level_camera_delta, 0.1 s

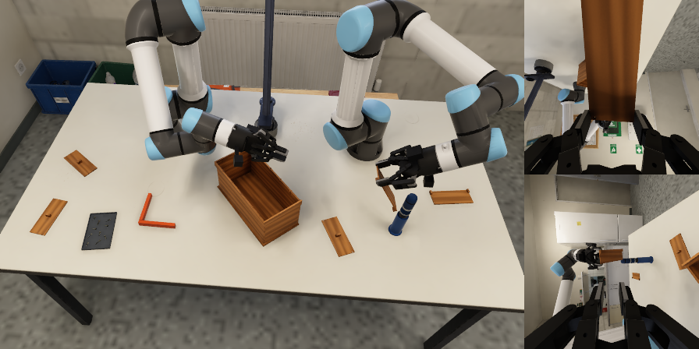R 53 846 757, 93 18 -31, -18 98 5, 22. L 346 843 682, -81 57 13, -17 -2 -98, 59. Camera 1197, 0 78 63, 100 0 0

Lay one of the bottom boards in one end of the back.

R525501506495502484500 L459503514505509518490
